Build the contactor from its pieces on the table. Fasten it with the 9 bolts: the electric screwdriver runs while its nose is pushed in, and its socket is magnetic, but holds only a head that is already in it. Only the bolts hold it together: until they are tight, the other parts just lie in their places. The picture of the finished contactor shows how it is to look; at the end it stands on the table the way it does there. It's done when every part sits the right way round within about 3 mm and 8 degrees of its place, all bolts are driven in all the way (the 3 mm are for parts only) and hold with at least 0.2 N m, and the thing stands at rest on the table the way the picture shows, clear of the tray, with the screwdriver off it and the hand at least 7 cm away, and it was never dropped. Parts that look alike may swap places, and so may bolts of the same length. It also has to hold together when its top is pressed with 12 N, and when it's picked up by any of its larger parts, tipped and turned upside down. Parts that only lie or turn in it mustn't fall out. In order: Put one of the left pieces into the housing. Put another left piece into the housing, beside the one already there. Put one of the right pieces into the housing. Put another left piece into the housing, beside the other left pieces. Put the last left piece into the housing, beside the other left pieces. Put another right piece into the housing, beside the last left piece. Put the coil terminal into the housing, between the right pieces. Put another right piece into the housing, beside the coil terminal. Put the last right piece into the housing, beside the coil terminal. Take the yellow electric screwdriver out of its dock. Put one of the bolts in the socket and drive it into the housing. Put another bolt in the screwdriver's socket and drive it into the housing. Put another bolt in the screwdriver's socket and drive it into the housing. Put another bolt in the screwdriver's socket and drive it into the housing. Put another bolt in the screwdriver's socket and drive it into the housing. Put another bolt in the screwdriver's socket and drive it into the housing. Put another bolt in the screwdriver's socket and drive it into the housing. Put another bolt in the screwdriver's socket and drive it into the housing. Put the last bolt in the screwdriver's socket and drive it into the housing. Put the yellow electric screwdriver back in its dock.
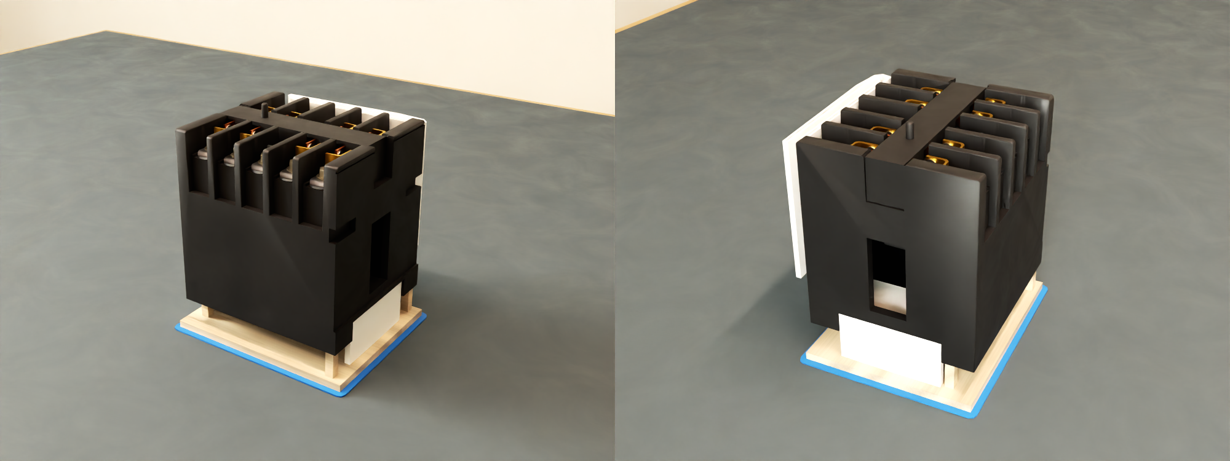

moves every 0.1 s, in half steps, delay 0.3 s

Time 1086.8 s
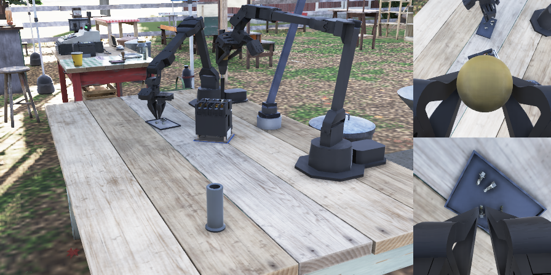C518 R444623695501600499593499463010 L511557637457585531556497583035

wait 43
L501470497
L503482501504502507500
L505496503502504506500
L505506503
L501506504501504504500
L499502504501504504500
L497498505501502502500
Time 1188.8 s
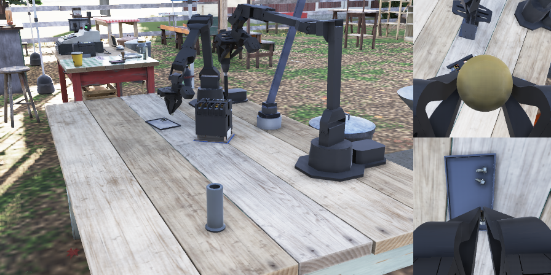C518 R461618694476597504570514570004 L514558655466588534566497575035

R529456492532384532500
R528456490534384533500
R530456488537386534500
R531454485538388538500
R534452482539388540500
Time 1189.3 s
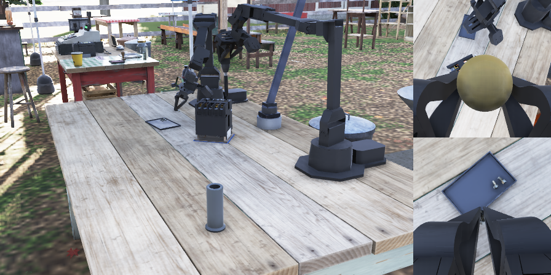C518 R466614694456590500495498600004 L514558655466588534566497575035

R536450482541390541500
R539450478542390543500
R541448478543392545500
R545446476544394549500
R549446475543396553500
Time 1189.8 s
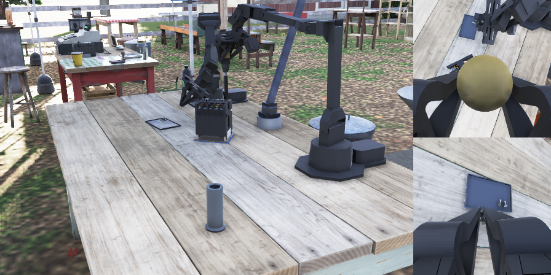C518 R473608691440579486433460563004 L514558655466588534566497575035

R552448474544398555500
R559450474545400559500
R561454475546402562500
R566458476545404565500
R571460478544408568500
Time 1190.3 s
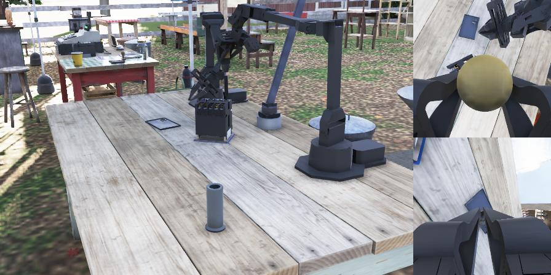C518 R482602687433565464434426490004 L514558655466588534566497575035

R575460479543410572500
R580458481540410575500
R585458484539412578500 L499472504
R589460489536414581500 L500466513506502506500
R594462491534416583500 L503458527506504506500
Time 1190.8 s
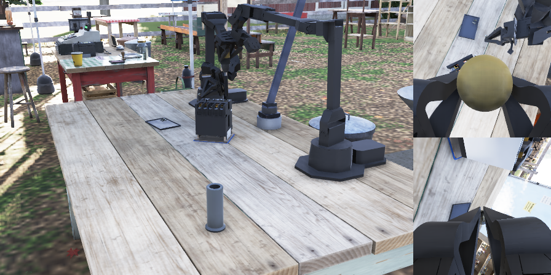C518 R496597683436550442497422437004 L514558655466588534566497575035

R598462497529418587500 L506440555507510508500
R597464499526420588500 L512424578510514509500
R587470496521428580500 L519412595510518511500
R571476486517440568500 L524410597513520513500
R542474469507460546500 L525420580510516511500
